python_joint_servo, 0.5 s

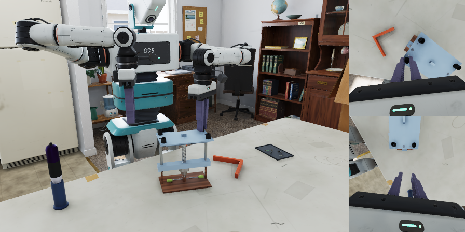R joints 112 43 -103 108 -74 87 -6, 430 -180 278, 0 0 -100, 93 -37 0, 30. L joints 87 28 -86 100 -92 93 100, 443 89 205, 0 -1 -100, 48 -88 0, 16. Torso joints 398. Base. Camera 1258 -416 542, -86 41 -29, 44 90 -2
right.servo_j([1.949, 0.750, -1.801, 1.882, -1.299, 1.517, -0.103])
right.gripper.move(0.030)
left.servo_j([1.519, 0.489, -1.502, 1.749, -1.603, 1.616, 1.752])
left.gripper.move(0.016)
torso.move(0.398)
base.move(0.000, 0.000, 0.000)

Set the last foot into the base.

left.servo_j([1.522, 0.489, -1.499, 1.749, -1.600, 1.619, 1.752])
left.gripper.move(0.030)
